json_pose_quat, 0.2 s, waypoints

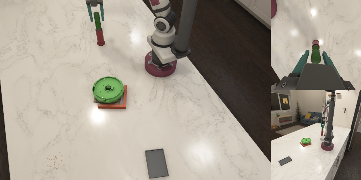R 239 -300 173, 0 0 -100, 94 -34 0, 48. Camera 464 763 943, -23 -56 -80, -92 39 -1
{"arm": {"position": [0.239, -0.300, 0.173], "rotation": [0.000, 0.819, 0.574, 0.003], "gripper": 0.048}}

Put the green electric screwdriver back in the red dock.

{"arm": {"position": [0.239, -0.300, 0.203], "rotation": [-0.003, 0.819, 0.573, 0.003]}}
